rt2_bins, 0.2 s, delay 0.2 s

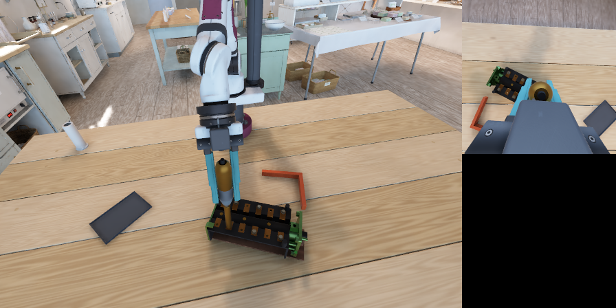R 509 -97 209, 46 -2 -89, -6 -100 0, 30. Camera 762 -117 539, -74 10 -66, 17 98 -4

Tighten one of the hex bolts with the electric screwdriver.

0 128 128 127 128 128 128 255
